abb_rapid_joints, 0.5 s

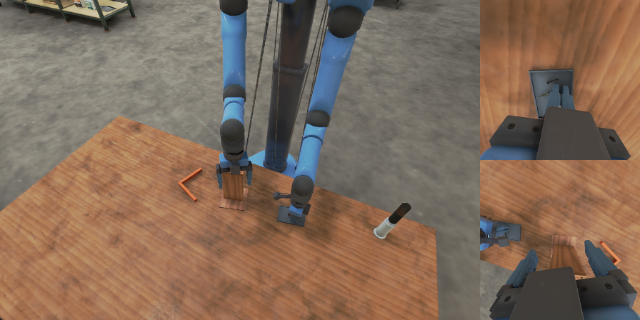R joints -26 36 78 0 -104 -7, 607 38 984, 15 9 -98, 54 -84 1, 94. L joints 7 17 70 0 -87 83, 532 277 776, 1 3 -100, 100 -1 1, 6. Torso joints 723. Base. Camera 1073 289 1724, -59 -29 -76, -43 90 -1
T_ROB_R: MoveAbsJ [-25.6,35.6,77.6,0.2,-103.6,-7.0], vmax, fine, tool0;
T_ROB_R: g_MoveTo 94.0;
T_ROB_L: MoveAbsJ [6.9,17.4,69.7,-0.2,-87.2,82.6], vmax, fine, tool0;
T_ROB_L: g_MoveTo 6.2;
Set_torso [723.3];
Set_base [0.0,0.0,0.0];

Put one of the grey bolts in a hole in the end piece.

T_ROB_R: MoveAbsJ [-25.6,35.6,77.6,0.2,-103.7,-7.0], vmax, fine, tool0;
T_ROB_L: MoveAbsJ [6.9,16.9,73.0,-0.2,-90.0,82.5], vmax, fine, tool0;
T_ROB_L: g_MoveTo 0.0;
